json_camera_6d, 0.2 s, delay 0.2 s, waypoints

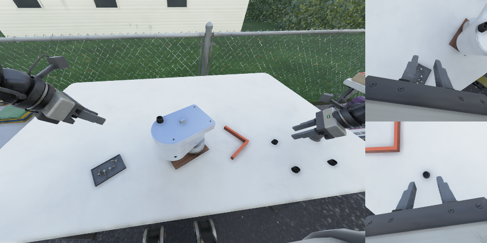R 468 44 499, -40 40 82, 59 -57 57, 45. L -263 -12 370, 29 32 90, 82 41 -41, 34. Base. Head -7 45. Camera 485, 0 -71 -71
{"right": {"position": [0.468, 0.044, 0.499], "rotation": [-0.697, -0.717, 0.009, 0.592, -0.568, 0.572], "gripper": 0.045}, "left": {"position": [-0.263, -0.012, 0.370], "rotation": [0.502, -0.853, 0.142, 0.815, 0.413, -0.406], "gripper": 0.034}, "base": [0.000, 0.000, 0.000], "head": [-0.118, 0.786]}

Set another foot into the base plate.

{"right": {"position": [0.464, 0.069, 0.530], "rotation": [-0.753, -0.656, -0.049, 0.495, -0.614, 0.615], "gripper": 0.045}, "left": {"position": [-0.299, -0.005, 0.373], "rotation": [0.502, -0.853, 0.143, 0.816, 0.412, -0.405], "gripper": 0.034}, "base": [0.000, 0.000, 0.000], "head": [-0.116, 0.788]}
